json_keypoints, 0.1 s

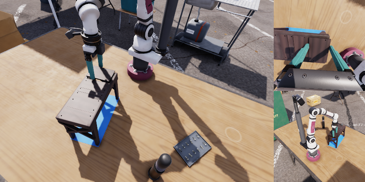R 312 -66 206, 3 -3 -100, -96 -26 -2, 73. Camera 645 293 619, -59 -28 -76, -49 87 7
{"arm": {"points": [309.2, -62.4, 326.2, 357.5, -53.6, 207.2, 267.4, -78.2, 205.5]}}

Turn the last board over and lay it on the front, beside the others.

{"arm": {"points": [309.7, -60.9, 322.3, 354.7, -53.0, 203.2, 271.4, -75.8, 201.5]}}
